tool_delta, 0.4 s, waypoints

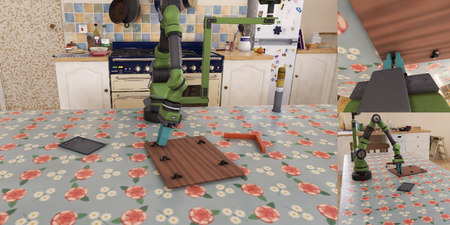R -23 408 925, -25 96 -8, 31 0 -95, 12. Camera 433, 0 31 95, 100 -1 0

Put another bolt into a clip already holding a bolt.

R486501466495500503500
